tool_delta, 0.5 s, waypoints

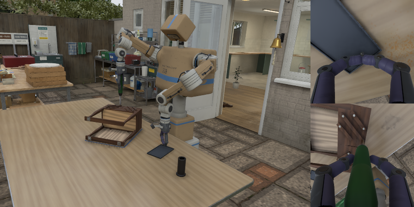R -230 354 1621, 0 100 1, 17 -1 99, 26, tips 0 -22 146, 0 20 147. L 75 632 1302, 0 100 1, -26 -1 96, 0, tips 0 7 130, 0 -6 130. Base. Camera 654, 1 28 96, 100 -4 0

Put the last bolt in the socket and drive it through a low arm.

R500501503499499500485t500506498i500495499 L500500501501500499501t500489493i500517487 B500500499
